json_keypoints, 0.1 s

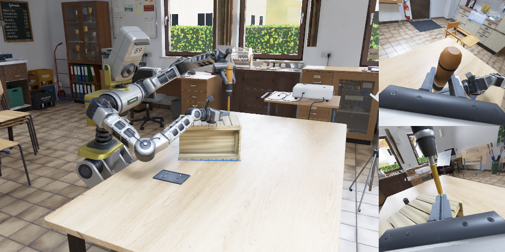R 581 93 251, 63 77 -12, 78 -63 0, 2. L 592 93 417, 44 -74 -50, -86 -51 0, 30. Base. Camera 846 -1460 662, -27 92 -29, 96 28 0
{"right": {"points": [506.0, 0.4, 265.9, 572.7, 99.7, 251.3, 589.5, 86.0, 251.2]}, "left": {"points": [539.7, 181.9, 477.2, 570.4, 79.9, 416.6, 613.6, 105.2, 416.6]}, "base": [0.0, 0.0, 0.000]}

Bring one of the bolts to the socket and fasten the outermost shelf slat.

{"right": {"points": [505.6, 0.3, 268.1, 573.0, 99.1, 254.7, 588.5, 86.5, 254.6]}, "left": {"points": [539.4, 181.6, 474.1, 582.8, 87.3, 413.0, 600.4, 97.6, 413.0]}, "base": [-0.1, 0.1, 0.000]}
